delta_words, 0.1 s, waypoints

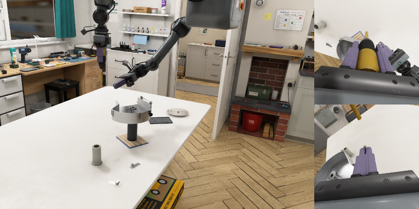R -206 391 1393, -60 29 -74, -70 25 67, 2. L -272 234 1329, 0 100 0, 16 0 99, 36. Base. Camera 652, 2 33 94, 100 -6 0

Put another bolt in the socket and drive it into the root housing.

R left 21 up 1 near 14 ccw 1 tipleft 8 close 2 L up 1 tipaway 0 close 9 B500500501
